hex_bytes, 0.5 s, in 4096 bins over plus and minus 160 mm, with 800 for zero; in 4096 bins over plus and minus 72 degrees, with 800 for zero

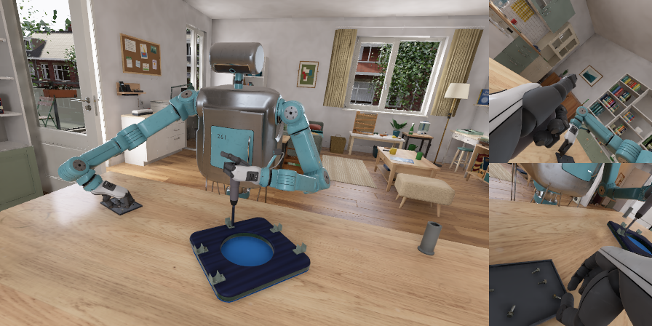R -442 478 822, 1 97 26, 99 -3 10, 0, tips 18 36 106, 19 58 108, 6 44 74. L -60 253 774, -79 -7 61, 61 5 79, 0, tips 66 -95 80, 22 -33 66, 5 -30 62. Base. Camera 497, 2 30 95, 100 -7 0

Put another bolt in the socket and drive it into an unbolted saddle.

800800800800800800FE4800800800800800800800800800800800800800800800FFF800800800800800800800800800800800800
